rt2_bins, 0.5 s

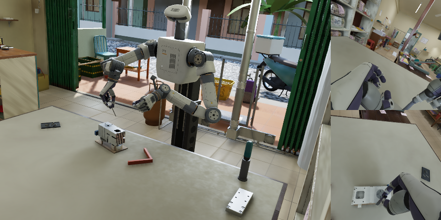R 578 11 233, -21 34 -92, 84 -42 -34, 0, tips 16 41 123, 17 54 124, 7 45 63, -10 43 56, -22 42 51. L 512 109 251, 73 -53 -43, -62 -78 -9, 11, tips 18 -28 106, 17 -65 108, 6 -43 74, -10 -40 66, -22 -39 59. Base. Camera 1477 1259 778, -69 -64 -34, -70 71 9

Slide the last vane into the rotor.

0 133 107 111 168 81 150 255 128 128 128 128 128 128 128 128 128 128 128 128 128 128 128 151 192 121 174 145 78 226 128 128 128 128 128 128 128 128 128 128 128 128 128 128 128 128 128 128
